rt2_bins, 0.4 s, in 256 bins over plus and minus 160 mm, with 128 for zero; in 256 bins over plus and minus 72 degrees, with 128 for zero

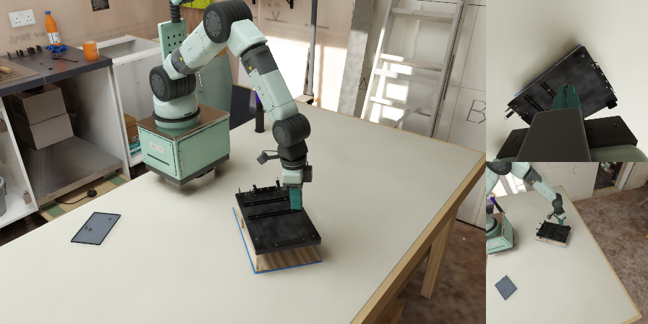R 530 -70 150, 7 5 -100, 46 -89 -1, 6. Camera 1074 -874 838, -59 64 -50, 75 66 -3

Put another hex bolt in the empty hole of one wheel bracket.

0 136 137 114 127 127 134 255
